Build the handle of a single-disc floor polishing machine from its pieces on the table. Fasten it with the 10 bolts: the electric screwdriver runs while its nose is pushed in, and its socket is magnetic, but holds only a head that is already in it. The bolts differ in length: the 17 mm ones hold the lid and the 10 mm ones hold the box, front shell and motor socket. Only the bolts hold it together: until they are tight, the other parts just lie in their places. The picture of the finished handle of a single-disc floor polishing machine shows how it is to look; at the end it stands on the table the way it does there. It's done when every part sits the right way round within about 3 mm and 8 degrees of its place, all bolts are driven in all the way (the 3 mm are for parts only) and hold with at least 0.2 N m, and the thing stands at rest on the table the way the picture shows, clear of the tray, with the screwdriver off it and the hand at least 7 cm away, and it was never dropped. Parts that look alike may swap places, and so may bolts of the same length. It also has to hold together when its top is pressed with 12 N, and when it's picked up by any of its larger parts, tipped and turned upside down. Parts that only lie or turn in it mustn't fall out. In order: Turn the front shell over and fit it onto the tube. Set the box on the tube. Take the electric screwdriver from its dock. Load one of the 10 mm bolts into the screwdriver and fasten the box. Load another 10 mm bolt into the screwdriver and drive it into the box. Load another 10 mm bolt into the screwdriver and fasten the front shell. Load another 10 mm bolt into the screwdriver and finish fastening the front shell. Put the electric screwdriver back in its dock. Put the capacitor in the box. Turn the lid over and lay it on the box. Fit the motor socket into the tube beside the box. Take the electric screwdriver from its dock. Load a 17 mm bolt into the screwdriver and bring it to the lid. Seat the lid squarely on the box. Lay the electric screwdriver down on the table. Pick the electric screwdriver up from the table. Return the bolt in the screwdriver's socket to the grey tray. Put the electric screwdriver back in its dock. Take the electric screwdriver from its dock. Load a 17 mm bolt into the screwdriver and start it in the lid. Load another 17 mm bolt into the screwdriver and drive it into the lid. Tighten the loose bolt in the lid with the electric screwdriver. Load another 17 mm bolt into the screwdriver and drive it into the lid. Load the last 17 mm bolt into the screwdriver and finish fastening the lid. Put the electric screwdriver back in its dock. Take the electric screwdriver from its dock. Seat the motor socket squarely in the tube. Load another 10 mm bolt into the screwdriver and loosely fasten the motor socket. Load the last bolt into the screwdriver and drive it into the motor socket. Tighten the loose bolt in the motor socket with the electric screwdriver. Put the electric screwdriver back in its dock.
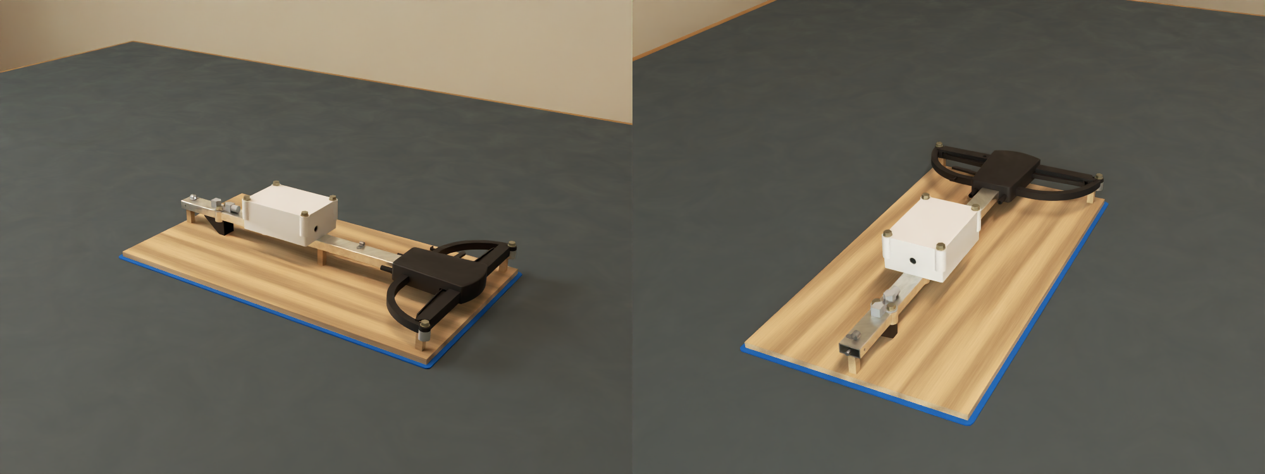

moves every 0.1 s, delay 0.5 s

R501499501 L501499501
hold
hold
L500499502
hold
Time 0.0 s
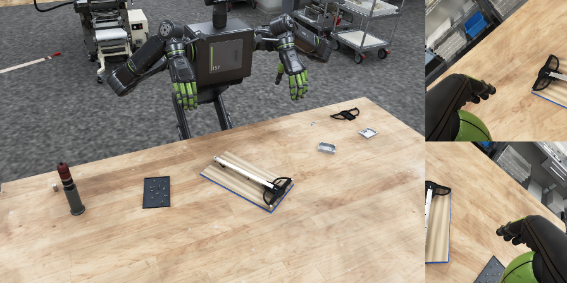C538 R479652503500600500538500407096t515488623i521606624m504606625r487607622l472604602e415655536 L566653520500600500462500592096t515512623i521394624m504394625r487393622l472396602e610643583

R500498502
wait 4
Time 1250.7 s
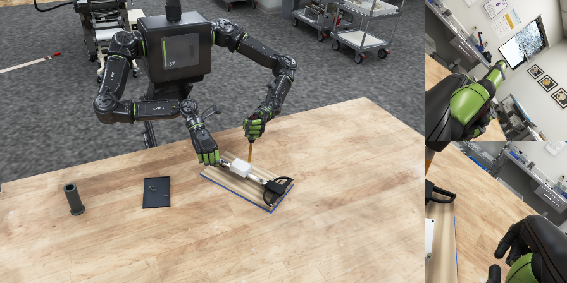C538 R501706475516596475541471413002t518534606i518560608m507544574r490540566l479539559e405668509 L523664482408490463462511592000t566406579i521461575m505468566r489469565l471456575e579666593

hold
hold
hold
hold
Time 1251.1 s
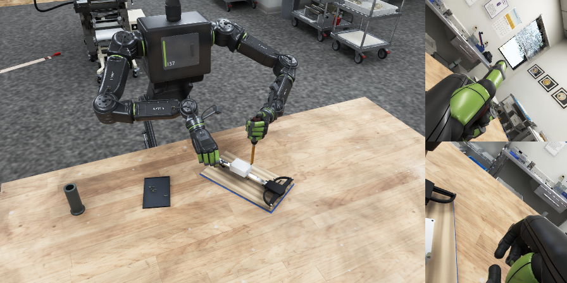C538 R501706475516596475541471413002t518534606i518560608m507544574r490540566l479539559e405668509 L523666481408490463462511592000t566406579i521461575m505468566r489469565l471456575e579666593

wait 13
L498498500
L498499500
hold
L499500501
L499501501
hold
hold
hold
hold
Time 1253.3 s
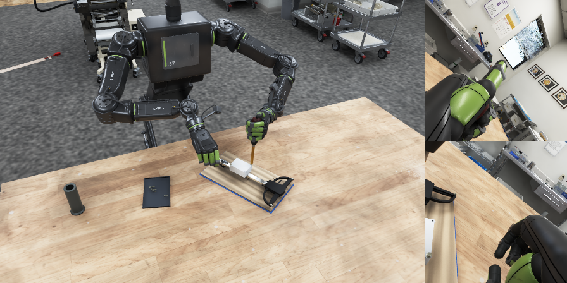C538 R501706475516596475541471413002t518534606i518560608m507544574r490540566l479539559e405668509 L523666481408490463462511592000t566406579i521461575m505468566r489469565l471456575e579666593

hold
L499502501
L499505501
L499506500
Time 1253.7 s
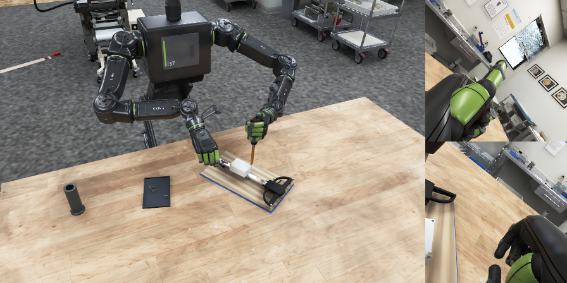C538 R501706475516596475541471413002t518534606i518560608m507544574r490540566l479539559e405668509 L523666481408490463462511592000t566406579i521461575m505468566r489469565l471456575e579666592

L500506500m500498495
hold
L500505501
hold
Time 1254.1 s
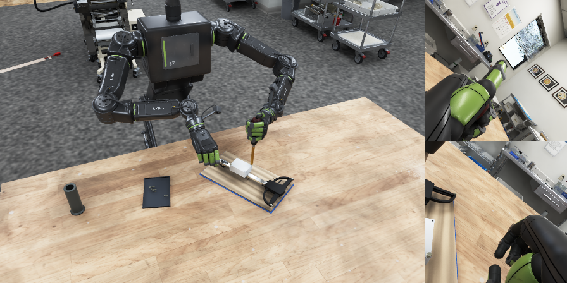C538 R501706475516596475541471413002t518534606i518560608m507544574r490540566l479539559e405668509 L523667481408491463462511592000t566406579i521461575m505468566r489469565l471456575e579666592

hold
hold
R500499500
L501504500
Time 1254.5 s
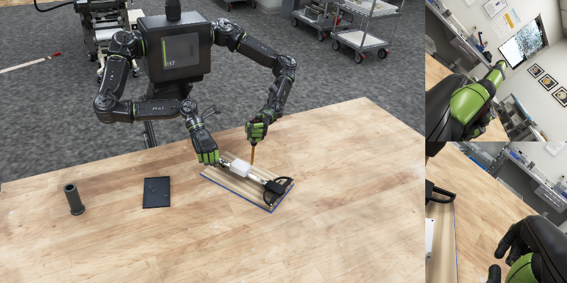C538 R501706475516596475541471413002t518534606i518560608m507544574r490540566l479539559e405668509 L522667481407491463463512592000t567406579i521462575m505468566r489469566l471456575e578667592

hold
hold
L501504501
hold
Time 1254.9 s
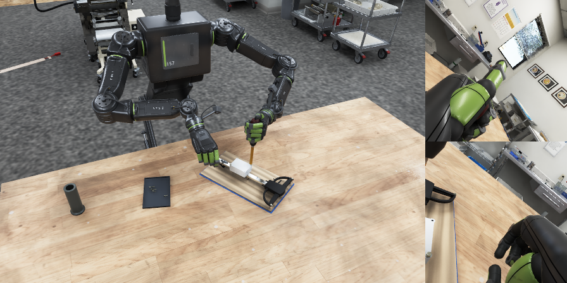C538 R501706475516596475541471413002t518534606i518560608m507544574r490540566l479539559e405668509 L522667481408491463462511592000t567406579i521462575m505468566r489469565l471456575e578667592

hold
hold
hold
hold
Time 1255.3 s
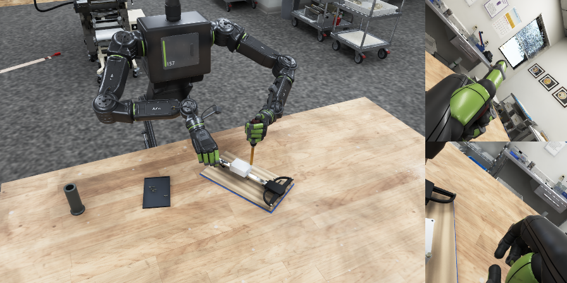C538 R501706475516596475541471413002t518534606i518560608m507544574r490540566l479539559e405668509 L522667481408491463462511592000t567406579i521461575m505468566r489469565l471456575e578667592

L501504501
hold
hold
hold
